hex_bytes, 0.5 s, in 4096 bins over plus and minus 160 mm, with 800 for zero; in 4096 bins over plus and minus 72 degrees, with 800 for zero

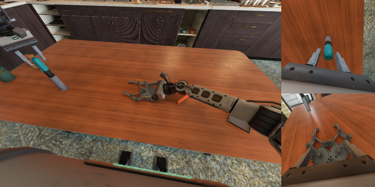R 37 451 375, -81 49 31, 36 0 93, 103. L -521 266 420, 0 100 0, -58 0 -81, 48. Base. Head 8 52. Camera 1245, 0 79 61, 100 0 0

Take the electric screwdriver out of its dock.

77A7F883080080080011080A809AAC8008008008FD800800800800800
